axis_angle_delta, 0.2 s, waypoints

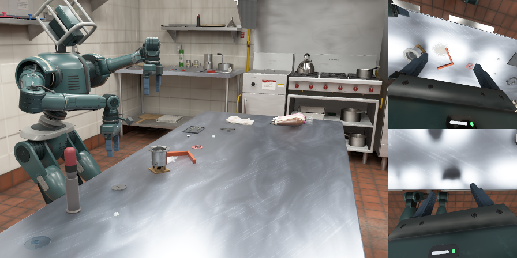R 417 -218 80, 4 -2 -100, 24 -97 2, 83. L 478 45 305, -1 0 -100, 0 100 0, 110. Base. Camera 1222 -1566 553, -31 92 -24, 95 32 1

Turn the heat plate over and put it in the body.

right position: 0.5 0.0 -1.9; rotation: 0.00 0.00 1.00 1.0
left position: 0.0 0.0 0.2; rotation: -0.62 -0.69 -0.38 0.1
